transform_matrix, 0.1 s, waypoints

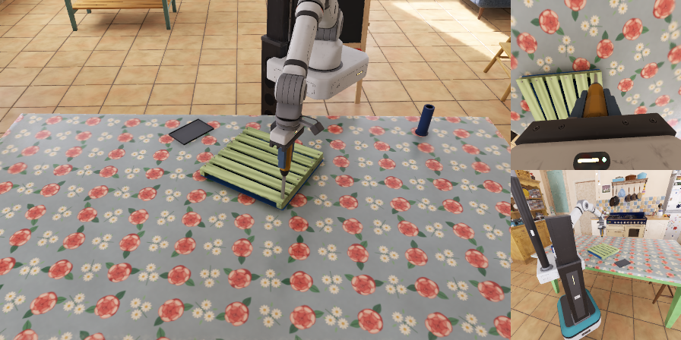R 377 -595 942, -1 -1 -100, 21 -98 1, 29. Base. Camera 957 -1316 1672, -54 55 -64, 72 69 0
matrix: 0.978 0.207 -0.011 0.377 0.207 -0.978 -0.012 -0.595 -0.013 0.009 -1.000 0.942; gripper: 0.029
base: 0.000 0.000 0.000

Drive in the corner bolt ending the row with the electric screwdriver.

matrix: 0.978 0.208 -0.005 0.377 0.208 -0.978 -0.002 -0.595 -0.006 0.001 -1.000 0.935; gripper: 0.009
base: 0.000 0.000 0.001
